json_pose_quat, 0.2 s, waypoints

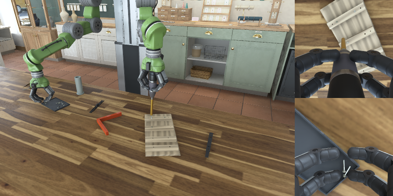R 572 -222 27, 7 5 -100, 54 -84 0, 10, tips 18 -13 131, 18 13 131, -18 13 130, -18 -13 130. L 519 437 204, -2 -3 -100, 6 100 -4, 11, tips 18 14 129, 18 -13 130, -18 -11 130, -18 11 131. Base. Camera 1277 779 589, -80 -39 -46, -43 90 -1
{"right": {"position": [0.572, -0.222, 0.027], "rotation": [0.014, -0.958, -0.282, -0.039], "gripper": 0.010, "thumb": [0.018, -0.013, 0.131], "index": [0.018, 0.013, 0.131], "middle": [-0.018, 0.013, 0.130], "ring": [-0.018, -0.013, 0.130]}, "left": {"position": [0.519, 0.437, 0.204], "rotation": [0.010, -0.029, -0.999, 0.018], "gripper": 0.011, "thumb": [0.018, 0.014, 0.129], "index": [0.018, -0.013, 0.130], "middle": [-0.018, -0.011, 0.130], "ring": [-0.018, 0.011, 0.131]}, "base": [0.000, 0.000, 0.000]}

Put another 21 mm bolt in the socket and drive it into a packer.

{"right": {"position": [0.572, -0.221, 0.027], "rotation": [0.014, -0.958, -0.283, -0.039], "index": [0.018, 0.014, 0.130], "ring": [-0.018, -0.012, 0.130]}, "left": {"position": [0.518, 0.481, 0.197], "rotation": [0.003, -0.038, -0.999, 0.002], "gripper": 0.000, "thumb": [0.018, 0.009, 0.127], "index": [0.019, -0.005, 0.125], "middle": [-0.018, -0.004, 0.126], "ring": [-0.018, 0.005, 0.127]}}
